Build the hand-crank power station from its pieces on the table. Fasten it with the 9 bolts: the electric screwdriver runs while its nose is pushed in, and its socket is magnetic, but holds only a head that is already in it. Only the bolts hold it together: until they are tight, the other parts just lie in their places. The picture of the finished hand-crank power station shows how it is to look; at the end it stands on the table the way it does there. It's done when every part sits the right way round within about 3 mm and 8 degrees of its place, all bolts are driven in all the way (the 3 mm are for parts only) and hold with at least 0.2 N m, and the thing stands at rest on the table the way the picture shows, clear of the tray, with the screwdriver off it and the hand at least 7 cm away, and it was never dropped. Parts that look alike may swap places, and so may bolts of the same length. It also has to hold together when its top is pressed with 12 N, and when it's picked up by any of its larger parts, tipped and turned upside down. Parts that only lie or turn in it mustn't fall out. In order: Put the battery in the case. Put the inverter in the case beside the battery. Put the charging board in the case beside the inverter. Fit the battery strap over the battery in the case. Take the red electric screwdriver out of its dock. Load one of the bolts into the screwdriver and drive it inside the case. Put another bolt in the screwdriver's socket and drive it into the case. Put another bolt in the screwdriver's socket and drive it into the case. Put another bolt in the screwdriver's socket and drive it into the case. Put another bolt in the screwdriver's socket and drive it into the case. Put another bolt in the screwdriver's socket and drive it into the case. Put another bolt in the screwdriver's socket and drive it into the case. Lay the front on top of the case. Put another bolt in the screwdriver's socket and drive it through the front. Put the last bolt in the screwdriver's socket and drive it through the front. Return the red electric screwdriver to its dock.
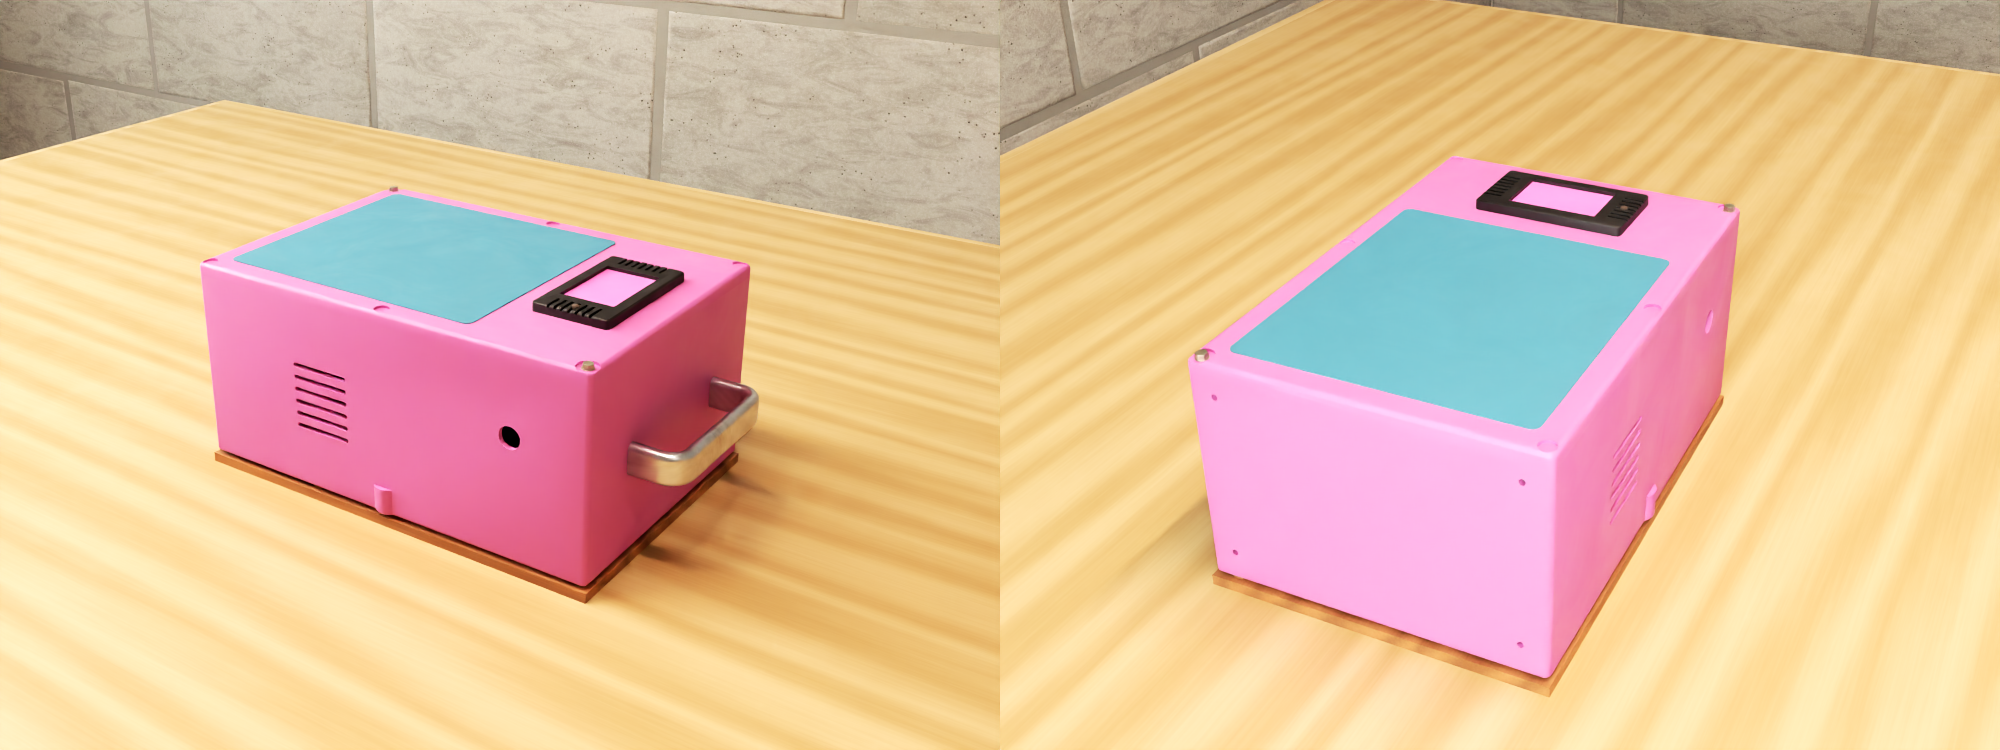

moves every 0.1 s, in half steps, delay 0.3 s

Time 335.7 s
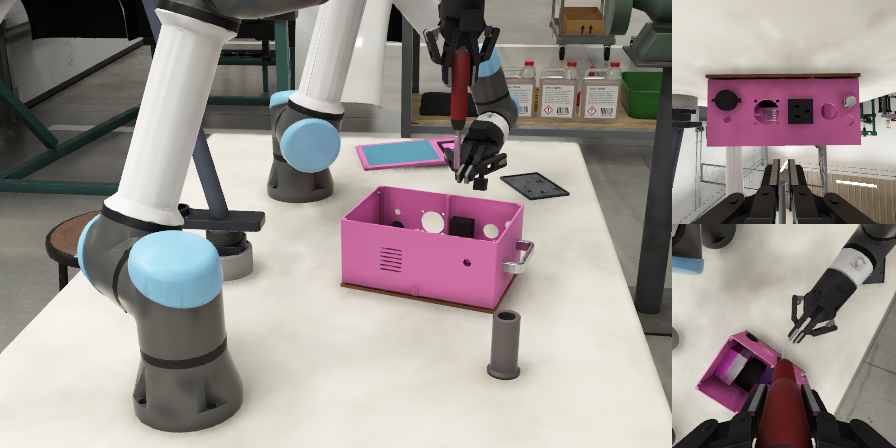C522 R549588641499600500597500524037 L559637654461523411591498459008

R418498457500486500500 L537516554525514477500
R425506460498488499500 L539516555527514478496
R450530473497492501500 L539516555528512476500
R471554485 L537516556528512476500
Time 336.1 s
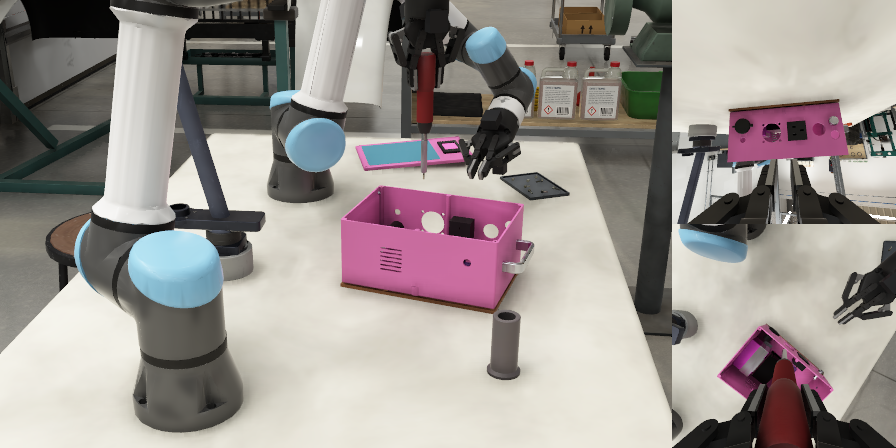C522 R532588631500600501594500534037 L567641667459544420586492450013

R488562493 L539516557528512476500
R496556499 L537518554527512478500
R500556500 L539518555525514477500
R502552501 L539516555526514476500
